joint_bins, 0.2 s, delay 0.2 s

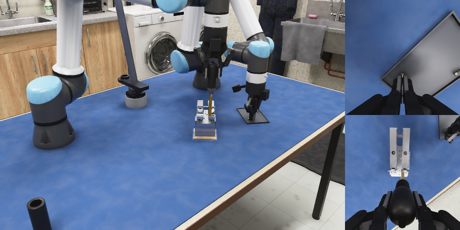R joints 33 12 89 99 89 -102, 457 4 267, -3 0 -100, 71 71 -2, 35. L joints 6 12 130 143 90 15, 473 246 28, 1 0 -100, -17 99 0, 2. Camera 1119 -760 592, -68 59 -44, 66 75 -1

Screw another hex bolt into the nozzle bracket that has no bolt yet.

128 128 128 128 128 128 0 128 123 125 118 128 129 0
